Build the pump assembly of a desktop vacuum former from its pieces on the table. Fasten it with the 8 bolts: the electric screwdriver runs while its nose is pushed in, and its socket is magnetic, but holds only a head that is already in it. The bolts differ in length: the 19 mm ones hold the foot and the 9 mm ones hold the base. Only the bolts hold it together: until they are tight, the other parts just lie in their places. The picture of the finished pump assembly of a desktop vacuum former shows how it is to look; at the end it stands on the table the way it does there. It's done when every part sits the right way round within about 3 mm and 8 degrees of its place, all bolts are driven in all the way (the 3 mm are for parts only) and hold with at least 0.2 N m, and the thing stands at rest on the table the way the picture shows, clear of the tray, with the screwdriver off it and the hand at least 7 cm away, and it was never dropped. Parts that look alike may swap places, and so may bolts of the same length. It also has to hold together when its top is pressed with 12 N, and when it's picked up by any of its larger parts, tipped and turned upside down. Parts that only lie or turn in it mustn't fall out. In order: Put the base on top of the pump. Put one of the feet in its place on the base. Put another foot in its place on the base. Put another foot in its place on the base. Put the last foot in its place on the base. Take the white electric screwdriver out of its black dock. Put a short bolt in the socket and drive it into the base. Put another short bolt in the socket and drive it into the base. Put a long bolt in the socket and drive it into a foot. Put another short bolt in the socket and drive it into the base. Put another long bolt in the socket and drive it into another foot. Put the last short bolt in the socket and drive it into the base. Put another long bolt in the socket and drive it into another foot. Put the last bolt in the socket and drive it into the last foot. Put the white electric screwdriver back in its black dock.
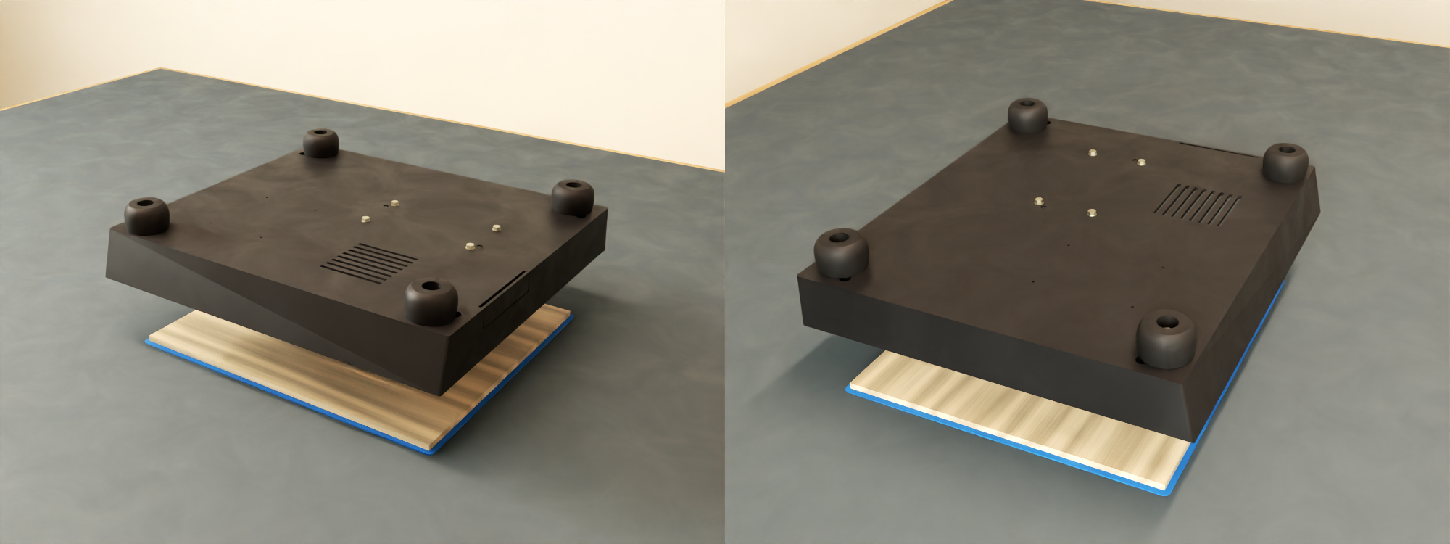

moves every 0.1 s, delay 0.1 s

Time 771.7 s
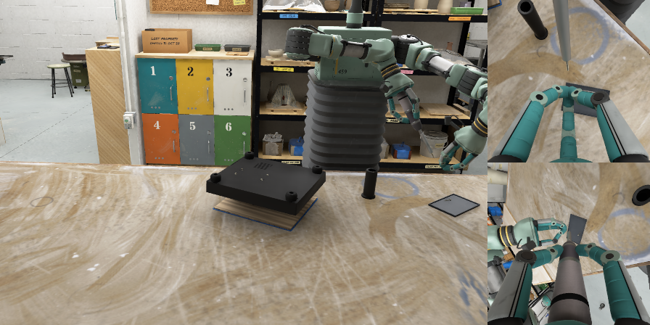C522 R640586572541580456487553584023t500482646i517510646m482511646e546531599 L664619551464587533534479592000t500504645i504498645m495496647e701563601

Rt501530481
Rt501530481
Rt501530481
Rt501530481
Rt501530481
Rt501530482
Rt501530482 B500492505
Rt501530482 B499481512
Rt501530482 B498474517
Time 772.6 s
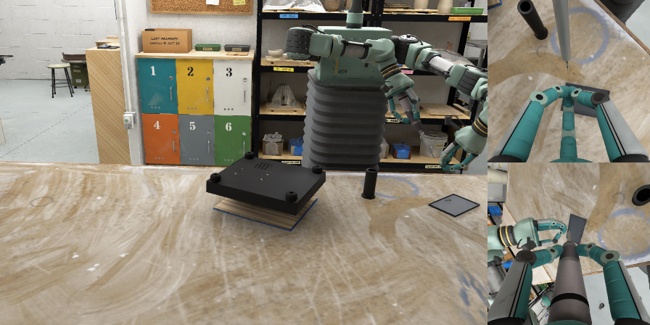C522 R641586572541580456486553583023t500482646i517510646m482511646e546531599 L665620551464587533533479592000t500504645i504498645m495496647e700563601

Rt501530482 B498480513
Rt501530481
Rt501530482 B500498501
Rt501530482 B500499501
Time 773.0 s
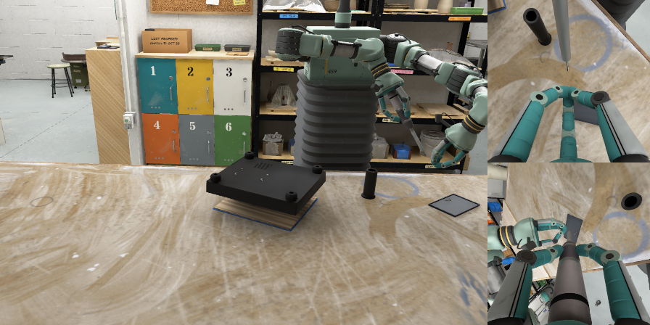C522 R634585574543579457484554583023t500482646i517510646m482511646e541531598 L659618554464588532530479593000t500504645i504498645m495496647e696563605

Rt501530482 B500499502
Rt501530482 B500497502
Rt501530482 B500495503
Rt501530482 B500494503
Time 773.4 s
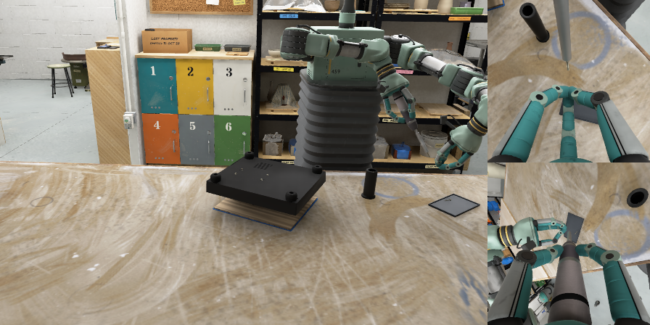C522 R637586574543580458483553583023t500482647i517510646m482511646e541531598 L662619554462587532529479593000t500504645i504498645m495496647e696563606

Rt501530482 B500494504
Rt501530482 B499493504
Rt501530482 B499493505
Rt501530482 B500493505
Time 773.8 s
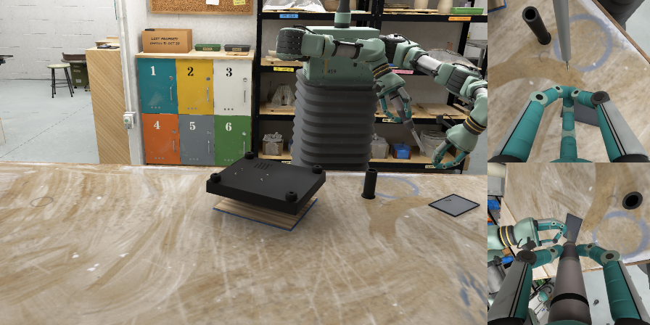C522 R635586575543580458482553583023t500482647i517510646m482511646e540531597 L660619555462587531529479593000t500504645i504498645m495496647e694563607

Rt501530482 B500492506
Rt501530482 B499491506
Rt501530482 B499490506
Rt501530482 B499489506
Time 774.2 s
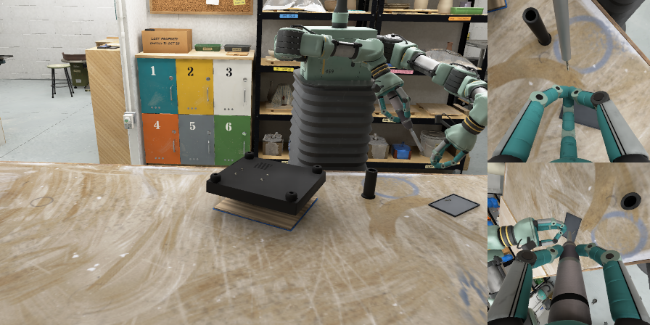C522 R634586575544580459481553582023t500482647i517510646m482511646e538531596 L659619556462587531527479594000t500504645i504498645m495496647e692563609

Rt501530482 B499489507
Rt501530482 B500489507
Rt501530482 B500489507
Rt501530482 B499489508
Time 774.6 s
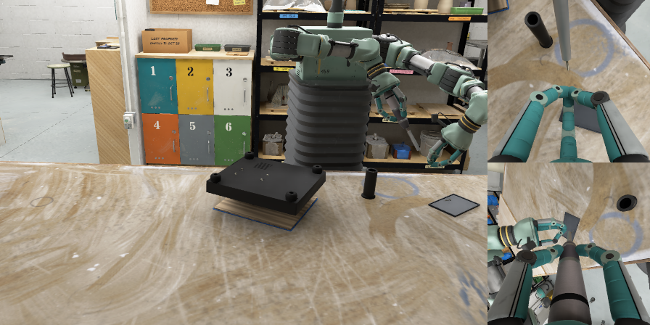C522 R631586576545580460479553582023t500482647i517510646m482511646e535531595 L657619558461587530525479594000t500504645i504498645m495496647e689563611

Rt501530482 B499489508
Rt501530482 B499489507
Rt501530482 B499489507
Rt501530482 B499489507
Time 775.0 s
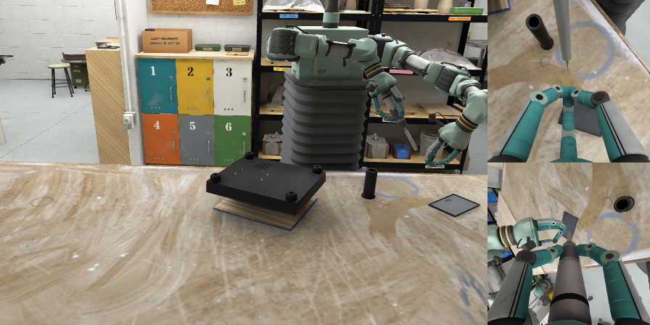C522 R630586577546580461477553581023t500482647i517510646m482511646e533531594 L656619559461587529523479595000t500504645i504498645m495496647e687563613

Rt501530482 B500490507
Rt501530482 B500490507
Rt501530482 B499490507
Rt501530482 B499490506
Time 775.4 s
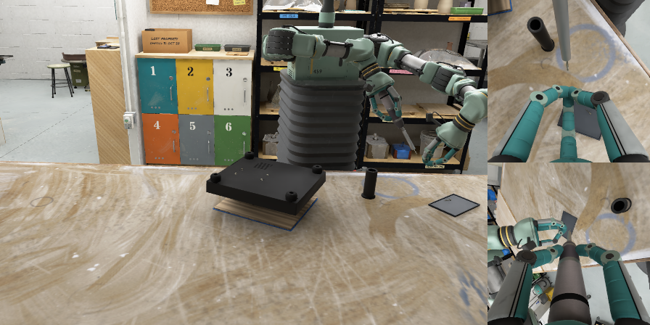C522 R627586578547580462475553581023t500482647i517510646m482511646e531531593 L654619560460587528521479595000t500504645i504498645m495496647e684563615

Rt501530482 B500491505
Rt501530482 B500492505
Rt501530482 B499493505
Rt501530482 B499493505
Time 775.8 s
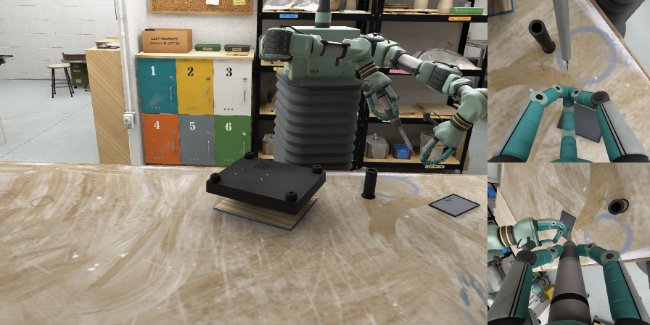C522 R625586578547580462474553581023t500482647i517510646m482511646e529531592 L652619561460587528519479596000t500504645i504498645m495496647e681563616

Rt501530482 B500493505
Rt501530482 B500494504
Rt501530482 B500495503
Rt501530482 B499496502
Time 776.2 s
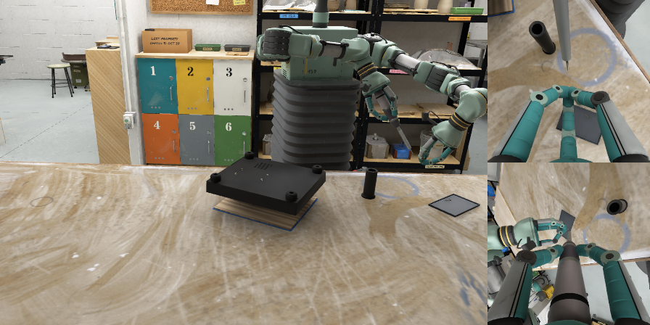C522 R624586579548580463473553580023t500482647i517510646m482511646e527531591 L651619562459587527518479596000t500504645i504498645m495496647e680563618

Rt501530482 B500497502
Rt501530482
Rt501530482m540479467
Rt501530482
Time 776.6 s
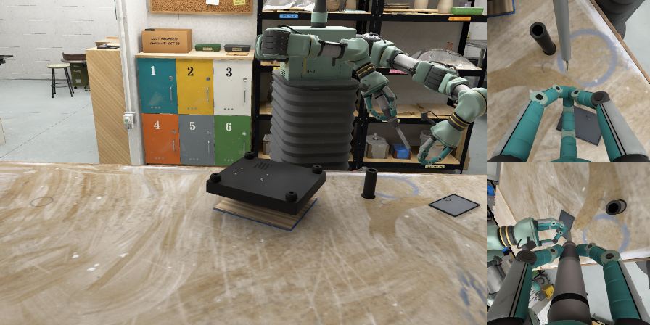C522 R624586579548580463473553580023t500482647i517510646m482511646e527531590 L651619563459587527518479596000t500504645i504498645m495496647e679563618

Rt501530482
Rt501530482
Rt501530482
Rt501530482
Rt501530482
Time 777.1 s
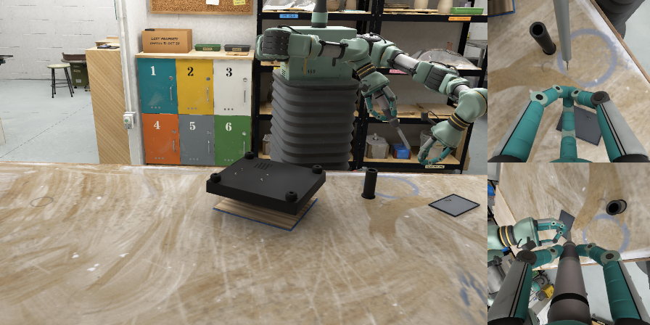C522 R624586579548580463473553580023t500482647i517510646m482511646e527531590 L651619563459587527518479596000t500504645i504498645m495496647e679563618

Rt501530482
Rt501530482
Rt501530482
Rt501529482
Rt501529482
Rt501530482
Rt501530482
Rt501529482
Rt501529482
Rt501529482
Rt501530482
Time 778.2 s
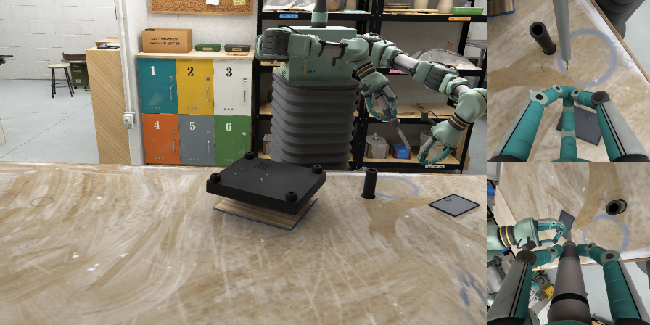C522 R624586579548580463473553580023t500482647i517510646m482511646e527531590 L651619562459587527518479596000t500504645i504498645m495496647e679563618

Rt501529482
Rt501529482
Rt501529482
Rt501529482
Rt501529482
Rt501529482
Rt501529482
Rt501529482
Rt501529482
Rt501529482
Rt501529482
Rt501529482
Rt501529482
Rt501529482
Rt501529482
Rt501529482
Rt501529482
Rt501529482
Rt501529482
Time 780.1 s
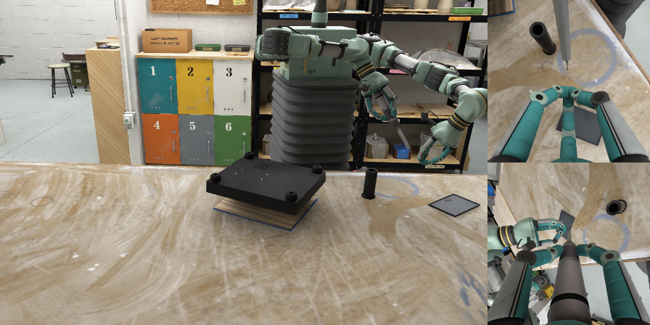C522 R624586579548580463473553580023t500482647i517510646m482511646e527531590 L651619562459587527518479596000t500504645i504498645m495496647e679563618

Rt501529482
Rt501529482i461479464
Rt501529482
Rt501529482
Rt501529482
Rt501529482
Rt501529482
Rt501529482
Rt501529482
Rt501529482
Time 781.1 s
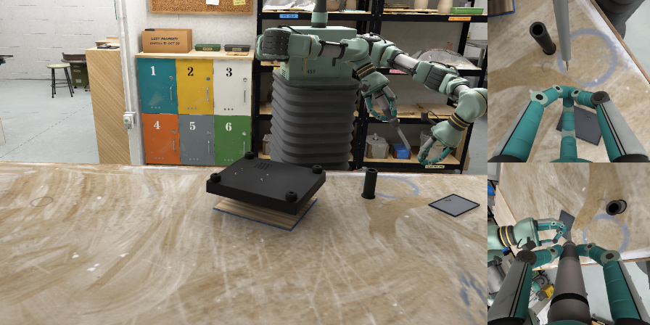C522 R624586579548580463473553580023t500482647i517510646m482511646e527531590 L651619562459587527518479596000t500504645i504498645m495496647e679563618

Rt501529482
Rt501529482
Rt501529482
Rt501529482
Rt501529482i461480464
Rt501529482
Rt501529482
Rt501529482
Rt501529482
Rt501529482
Rt501529482
Rt501529482
Rt501529482
Rt501529482
Rt501529482
Rt501529482
Rt501529482
Rt501529482
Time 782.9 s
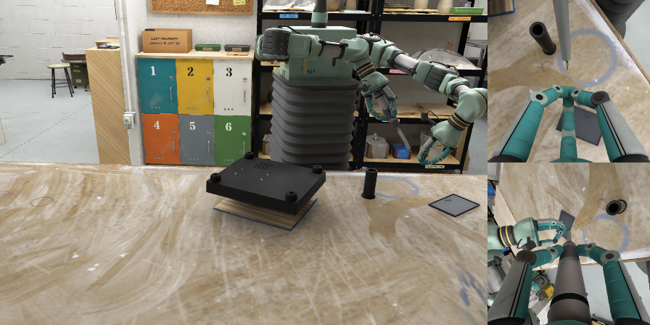C522 R624586579548580463473553580023t500482647i517510646m482511646e527531590 L651619562459587527518479596000t500504645i504498645m495496647e679563618

Rt501529482
Rt501529482
Rt501529482
Rt501529482
Rt501529482
Rt501529482
Rt501529482
Rt501529482
Rt501529482
Rt501529482
Rt501529482
Rt501529482
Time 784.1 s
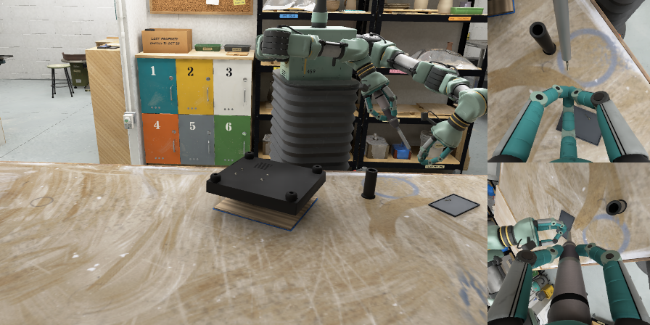C522 R624586579548580463473553580023t500482647i517510646m482511646e527531590 L651619562459587527518479596000t500504645i504498645m495496647e679563618

Rt501529482
Rt501529482
Rt501529482
Rt501529482
Rt501529482
Rt501529482
Rt501529482
Rt501529482
Rt501529482
Rt501529482
Rt501529482
Rt501529482
Rt501529482
Rt501529482
Rt501529482
Rt501529482
Rt501529482
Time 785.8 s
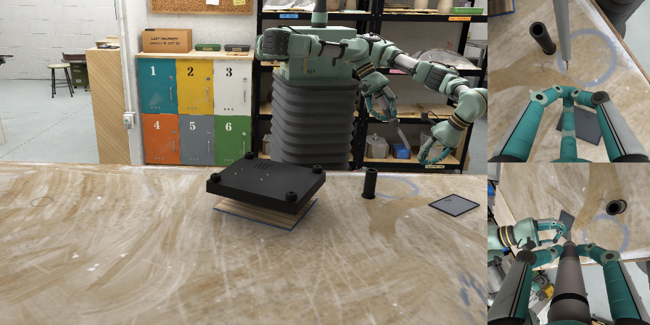C522 R624586579548580463473553580023t500482647i517510646m482511646e527531590 L651619562459587527518479596000t500504645i504498645m495496647e679563618

Rt501529482
R495498501t501529482 L499499502499502500500t500475481i469517470m534521466
R490497499501500501500t502529482 L500499502497504501500t500488492i483509487m520512484
R479497496501500502500t502529482 L502500502494509502500t500504500i501499499m501501497
R466496492502500503500t502529482 L505502502491515503500t500508501i507496501m495497499
R452496488503500505500t502529482 L507504502487522504500m496497500
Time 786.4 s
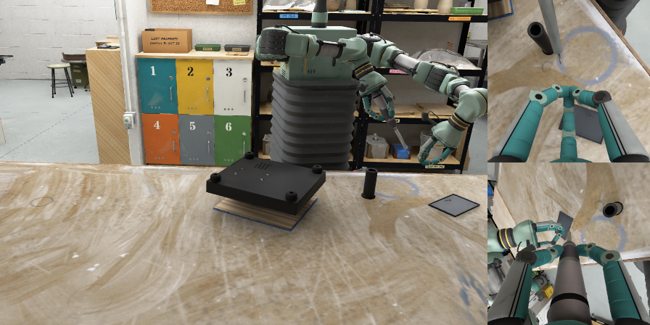C522 R622586578547580464472553580023t500482647i517510646m482511646e525530590 L652619562459588526522481596000t500506646i505498645m494496647e679563618

R440496486504500506500t502529482 L510506502484528506500
R432496483505500507500t502529482 L511507502482532506500i502498501m498499501
R428496482505500508500t502529482 L513507501481534506500
R427495481505500508500t502529482e445491515 L513507501481535506500
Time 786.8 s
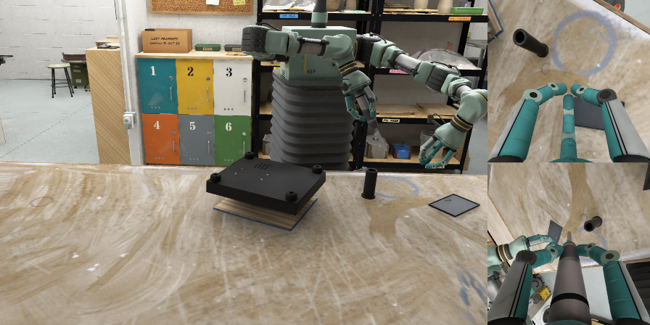C522 R602585573542585467469547583023t500482647i517510646m482511646e510529592 L655622562461589523551500586008t500512646i511494646m490494647e682563620

R427494481505501508500t502529482 L513508501481535506500
R427493482505501508500t502529482 L513508501481535505500
R427494482505501508500t502529482 L513508501481535504500
R428495482505500508500t502529482 L513508501481536504500
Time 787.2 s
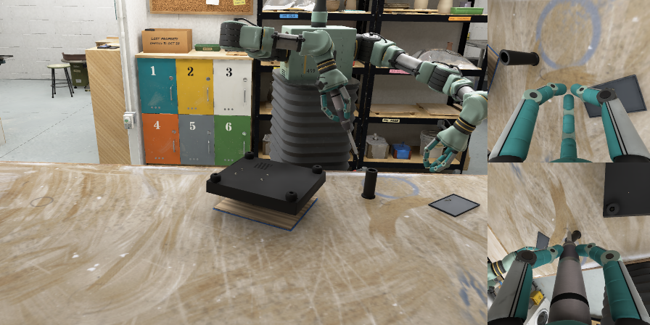C522 R579584567534590472466539585023t500482647i517510646m482510646e492526597 L660625562464591518579520558009t500512646i511494646m489494647e684564622

R428495482505500508500t502529482 L513507501481536504500
R428496482506500508500t502529482 L513508501482536503500
R428495482505500508500t502529482 L513508501482536503500
R428496482505500508500t502529482 L513508501482537502500
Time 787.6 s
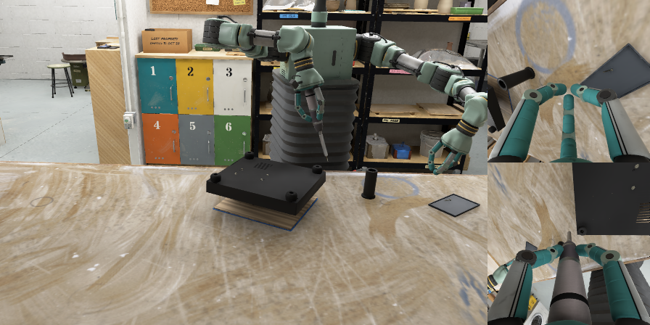C522 R556584561526594477463531587023t500482647i517510646m482510646e478525604 L664628561466593514593531519009t500512646i511494646m489494647e687564624

R427496482505500508500t502529482 L513507501483537502500
R427496482505500508500t502529483 L514507501483537501500
R427495482505501509500t502529482 L514507501483537501500
R428495482505501509500t502529482e490493511 L514508501483537501500
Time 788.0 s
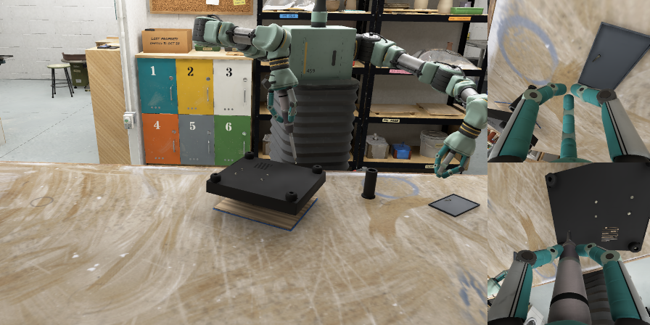C522 R533583555518597483460523589023t500482647i517510646m482510646e469524611 L669631561469595509591533474009t500512646i511494646m489494647e689564626

R429495481505501509500t502529482 L514508501484537501500
R429495481505500508500t502529482 L514508501484537500500
R429495482505500508500t502529482 L514508501484537499500
R429495483505500508500t502529483 L512511501485534499500
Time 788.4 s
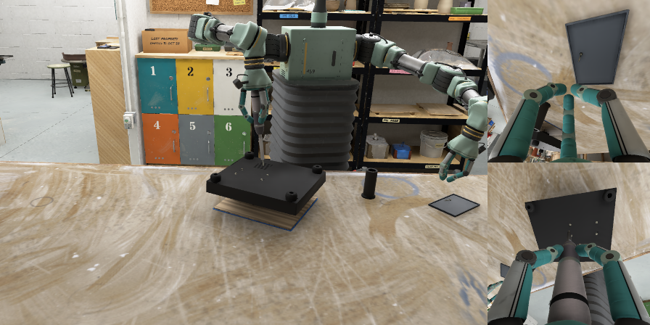C522 R510583549509599488459514590023t500482647i517510646m482510646e465522615 L673634560471595505572525435009t500512646i511494646m489494647e691565628

R429495483505500508500t502529483m540480468 L511517501487529499500
R434498484504500508500t502529483i461479464 L508520501491521499500
R443503486504500507500t502529483 L505520502
R460509491502500506500t502529482 L502514501
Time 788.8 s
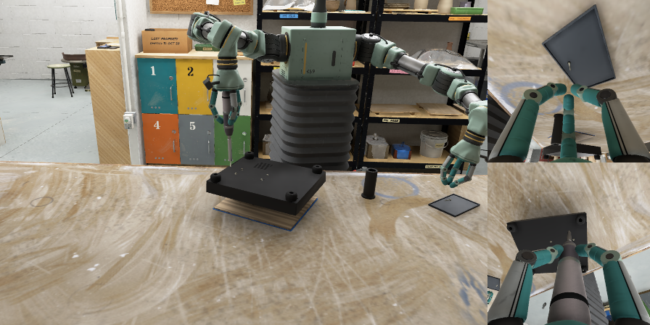C522 R487582543501600494459506591023t500482647i517510646m482510646e465521616 L676640560472596501549515414009t500512646i511494646m489494647e692567629

R477513495t502529482 L501508502
R490511499500500502500t502529482
R497506501t502529483
Rt502529483 L500499502
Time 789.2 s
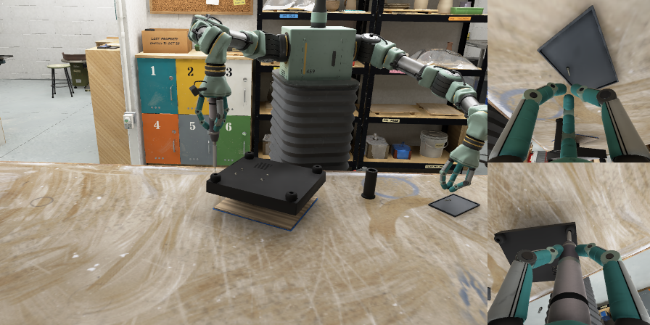C522 R479587541497600496458503591023t500482647i517510646m482510646e466523614 L677643559473596500547514413009t500512646i511494646m489494647e691569629

Rt502529483
Rt502529483
Rt502529483
Rt502529483
Rt502529483
Rt502529483
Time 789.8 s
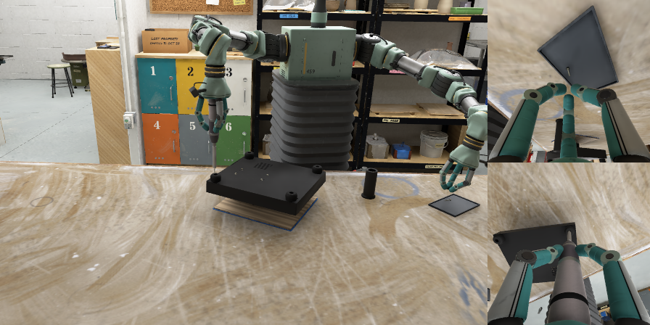C522 R479587541497600496458503591023t500482647i517510646m482510646e466524614 L677643559473596500547514413009t500512646i511494646m489494647e691569629

Rt502529483
Rt502529483
Rt502529483
Rt502529483
Rt502529483
Rt502529483
Rt502529483
Rt502529483
Rt502529483
Rt502529483
Rt502529483
Rt502529483
Rt502529483
Rt502529483
Rt502529483
Rt502529483
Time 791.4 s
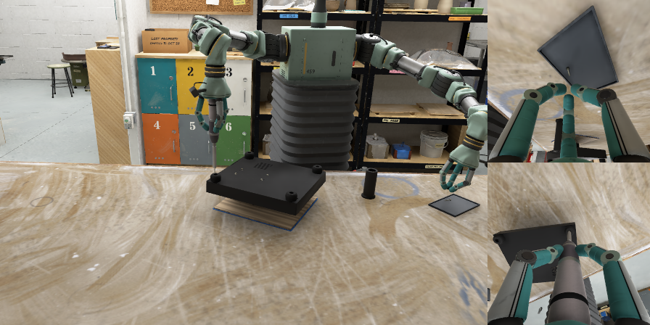C522 R479587541497600496458503591023t500482647i517510646m482510646e466524614 L677643559473596500547514413009t500512646i511494646m489494647e691569629

Rt502529483
Rt502529483
Rt502529483
Rt502529483
Rt502529483
Rt502529483
Rt502529483
Rt502529483
Rt502529483
Rt502529483m540481468
Rt502529483
Rt502529483i462479464
Rt502529483
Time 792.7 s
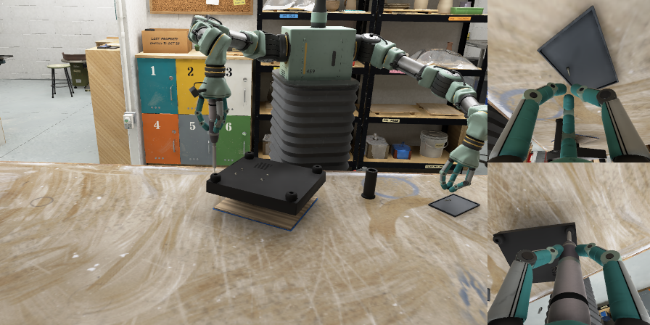C522 R479587541497600496458503591023t500482647i517510646m482511646e466524614 L677643559473596500547514413009t500512646i511494646m489494647e691569629

Rt502529483
Rt502529483
Rt502529482
Rt502529482
Rt502529483
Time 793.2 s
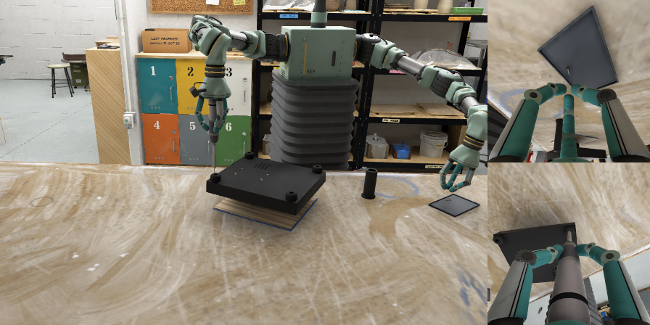C522 R479587541497600496458503591023t500482647i517510646m482511646e466524614 L677643559473596500547514413009t500512646i511494646m489494647e691569629

Rt502529483
Rt502529483m539480468
Rt502529483
Rt502529482
Rt502529482
Rt502529483
Rt502529483
Rt502529483
Rt502529482i461480464
Rt502529482
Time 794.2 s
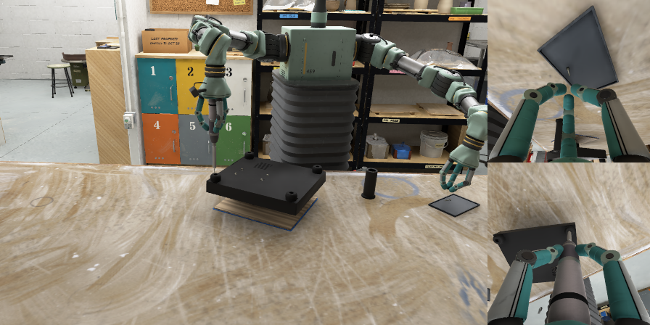C522 R479587541497600496458503591023t500482647i517510646m482511646e466524614 L677643559473596500547514413009t500512646i511494646m489494647e691569629

Rt502529483
Rt502529483
Rt502529483
Rt502529483
Rt502529483
Rt502529483
Rt502529483
Rt502529483
Rt502529483
Rt502529482
Rt502529482
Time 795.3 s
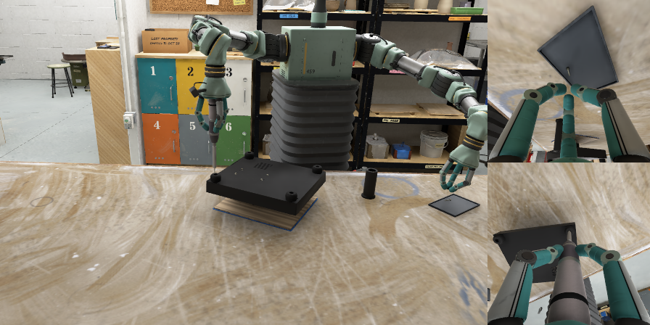C522 R479587541497600496458503591023t500482647i517510646m482511646e466524614 L677643559473596500547514413009t500512646i511494646m489494647e691569629

Rt502529483
Rt502529483
R502499505t502529483 L500501502500501500500
R504502508499500500500t502529482 L500505502
R504504508t502529482 L500512501500502500500
R502506506t502529483 L500519501499502500500
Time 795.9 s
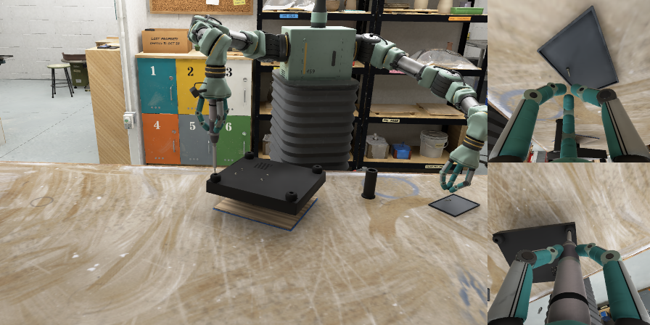C522 R479588542497600495458503591023t500482647i517510646m482511646e465524614 L677643559473596501546514412009t500512646i511494646m489494647e691570629

R501505504t502529483 L500521500499502500500
Rt502529483 L500520501
Rt502529482 L500516501
R501498502t502529482 L500511502
